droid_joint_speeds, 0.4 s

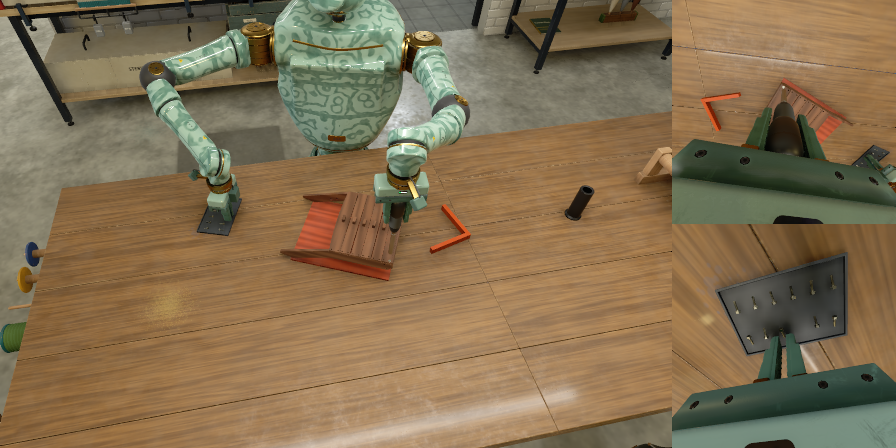R joints 107 53 -118 104 -115 78 122, 497 -289 23, 0 0 -100, -100 6 0, 9. L joints 104 16 -63 51 130 -144 -82, 654 188 253, 0 0 -100, 17 -98 0, 34. Torso joints 231. Base. Camera 1370 120 1068, -64 -6 -77, -10 99 0

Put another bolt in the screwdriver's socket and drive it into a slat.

[-0.04, -0.01, 0.00, -0.02, -0.01, -0.03, 0.02, 0.92, 0.00, 0.00, 0.00, 0.00, 0.00, 0.00, 0.00, 1.00, 0.000, 0.000, 0.000, 0.000]
